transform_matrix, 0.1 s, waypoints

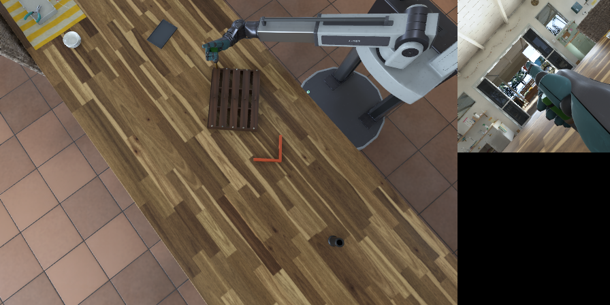R 670 -457 221, 66 75 8, 74 -66 14, 0, tips 66 95 79, 22 38 77, 5 34 75, -11 34 74, -28 38 74. Base. Camera 1005 122 1434, -11 -17 -98, -79 61 -2
matrix: -0.155 0.736 0.659 0.670 0.035 -0.662 0.748 -0.457 0.987 0.139 0.077 0.221; gripper: 0.000; thumb: 0.066 0.095 0.079; index: 0.022 0.038 0.077; middle: 0.005 0.034 0.075; ring: -0.011 0.034 0.074; little: -0.028 0.038 0.074
base: 0.000 0.000 0.000

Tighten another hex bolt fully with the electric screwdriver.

matrix: -0.163 0.737 0.656 0.670 0.016 -0.663 0.749 -0.458 0.987 0.132 0.096 0.220; thumb: 0.064 0.096 0.080; index: 0.022 0.037 0.070; middle: 0.005 0.035 0.067; ring: -0.011 0.034 0.067; little: -0.028 0.039 0.072
